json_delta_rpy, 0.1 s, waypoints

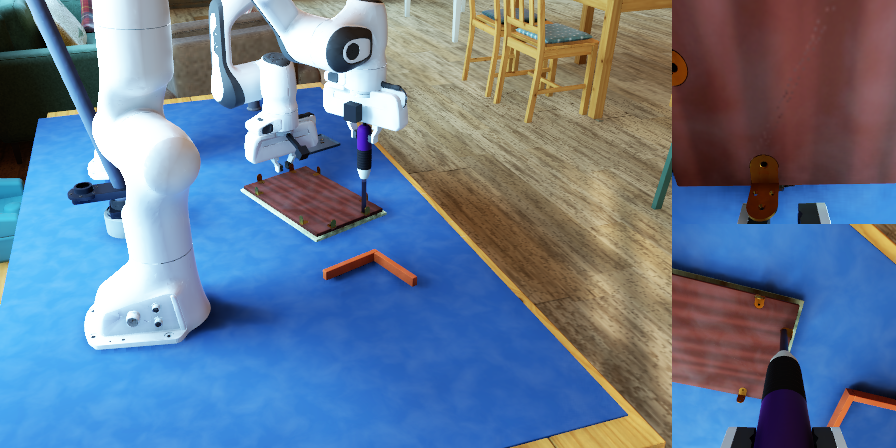R 517 -133 206, -1 1 -100, 55 -83 -1, 31. L 399 163 26, 0 0 -100, -95 -32 0, 16. Camera 60 -1442 758, 25 84 -49, 96 -29 -2

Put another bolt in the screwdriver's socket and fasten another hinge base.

{"right": {"position": {"x": -0.5, "y": -0.7, "z": -5.0}, "rotation": {"roll": -0.1, "pitch": 0.0, "yaw": -0.1}, "grip": 0.00}, "left": {"position": {"x": -0.1, "y": -0.1, "z": -0.3}, "rotation": {"roll": 0.0, "pitch": 0.0, "yaw": 0.1}}}
